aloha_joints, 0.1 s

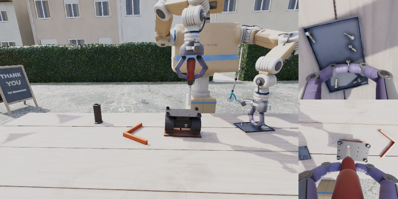R joints 118 2 -127 60 -72 41 -124, 494 -173 257, 0 1 -100, 0 -100 -1, 23, tips 0 -20 130, 0 19 130. L joints 81 14 -112 75 -65 -1 152, 394 177 0, -6 0 -100, -100 1 6, 0, tips 0 8 127, 0 -7 128. Torso joints 507. Base. Camera 1154 -297 366, -96 -7 -28, -7 100 -2
[1.406, 0.239, -1.955, 1.304, -1.141, -0.012, 2.645, 0.00, 0.000, 0.008, 0.127, 0.000, -0.007, 0.128, 2.055, 0.043, -2.216, 1.049, -1.252, 0.708, -2.172, 0.18, 0.000, -0.020, 0.130, 0.000, 0.019, 0.130, 0.507, 0.000, 0.000, 0.000]

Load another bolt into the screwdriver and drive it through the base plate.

[1.421, 0.245, -1.943, 1.325, -1.161, -0.007, 2.656, 0.00, 0.000, -0.003, 0.120, 0.000, 0.011, 0.116, 2.057, 0.045, -2.214, 1.052, -1.253, 0.707, -2.171, 0.07, 0.000, -0.007, 0.122, 0.000, -0.003, 0.116, 0.507, 0.000, 0.000, 0.000]
